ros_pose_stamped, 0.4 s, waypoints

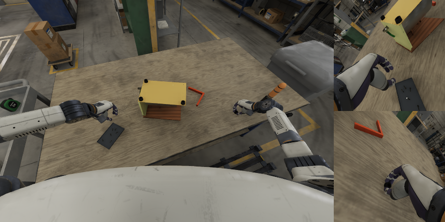R 552 -480 16, 0 0 -100, 94 35 0, 14, tips 15 33 124, 23 60 125, 6 63 125, -10 43 56, -22 42 51. L 450 300 141, 0 0 -100, -94 34 0, 26, tips 15 -26 124, 24 -67 126, 7 -67 125, -10 -40 66, -21 -39 59. Base. Head 0 58. Camera 119 0 719, 53 0 -85, 0 -100 0
right_pose: {position: {x: 0.5522, y: -0.4800, z: 0.0159}, orientation: {x: -0.572, y: -0.820, z: -0.002, w: 0.001}}
right_gripper: {position: 0.0138}
right_thumb: {thumb_x: 0.0150, thumb_y: 0.0330, thumb_z: 0.1236}
right_index: {index_x: 0.0233, index_y: 0.0605, index_z: 0.1247}
right_middle: {middle_x: 0.0064, middle_y: 0.0631, middle_z: 0.1248}
right_ring: {ring_x: -0.0101, ring_y: 0.0433, ring_z: 0.0559}
right_little: {little_x: -0.0215, little_y: 0.0419, little_z: 0.0511}
left_pose: {position: {x: 0.4499, y: 0.3002, z: 0.1411}, orientation: {x: 0.573, y: -0.820, z: 0.001, w: 0.000}}
left_gripper: {position: 0.0258}
left_thumb: {thumb_x: 0.0149, thumb_y: -0.0262, thumb_z: 0.1241}
left_index: {index_x: 0.0241, index_y: -0.0669, index_z: 0.1258}
left_middle: {middle_x: 0.0068, middle_y: -0.0671, middle_z: 0.1253}
left_ring: {ring_x: -0.0103, ring_y: -0.0398, ring_z: 0.0664}
left_little: {little_x: -0.0208, little_y: -0.0392, little_z: 0.0591}
base: {forward: 0.0000, left: 0.0000, turn_left: 0.000}
head: {pan: -0.001, tilt: 1.011}

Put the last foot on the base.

right_pose: {position: {x: 0.5556, y: -0.4647, z: 0.0721}, orientation: {x: -0.572, y: -0.820, z: -0.002, w: 0.000}}
right_gripper: {position: 0.0000}
right_thumb: {thumb_x: 0.0154, thumb_y: 0.0450, thumb_z: 0.1196}
right_index: {index_x: 0.0224, index_y: 0.0553, index_z: 0.1230}
right_middle: {middle_x: 0.0061, middle_y: 0.0562, middle_z: 0.1219}
right_ring: {ring_x: -0.0102, ring_y: 0.0436, ring_z: 0.0556}
right_little: {little_x: -0.0211, little_y: 0.0419, little_z: 0.0513}
left_pose: {position: {x: 0.4499, y: 0.3002, z: 0.1411}, orientation: {x: 0.573, y: -0.819, z: 0.003, w: 0.001}}
left_gripper: {position: 0.0256}
left_thumb: {thumb_x: 0.0151, thumb_y: -0.0270, thumb_z: 0.1244}
left_index: {index_x: 0.0235, index_y: -0.0665, index_z: 0.1256}
left_ring: {ring_x: -0.0104, ring_y: -0.0397, ring_z: 0.0664}
left_little: {little_x: -0.0206, little_y: -0.0392, little_z: 0.0592}
base: {forward: 0.0000, left: -0.0001, turn_left: 0.000}
